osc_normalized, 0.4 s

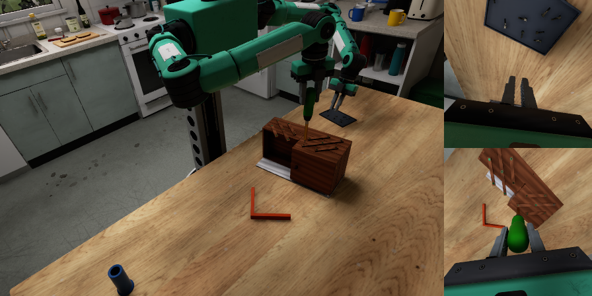R 573 -68 1110, 0 0 -100, 47 88 0, 34. L 456 326 856, -5 -39 -92, 99 7 -8, 11. Base. Camera 1002 -740 1544, -63 47 -61, 65 75 -10

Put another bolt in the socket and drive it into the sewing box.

[0.000, 0.000, 0.000, 0.000, 0.000, 0.000, 0.99, -0.227, 0.275, -0.135, 0.398, -0.037, 0.122, 0.79, 0.000, 0.000, 0.000]
